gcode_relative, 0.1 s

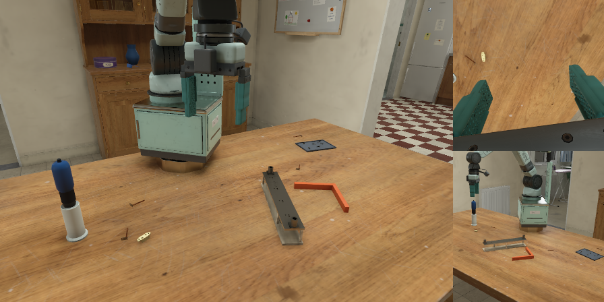R 421 248 328, 0 0 -100, 18 98 0, 93. Camera 911 387 472, -89 -21 -40, -24 97 2

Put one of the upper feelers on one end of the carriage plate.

G91 G1 X2.0 Y-8.9 Z-1.9 A0.0 B-0.1 C-6.2 S58.0
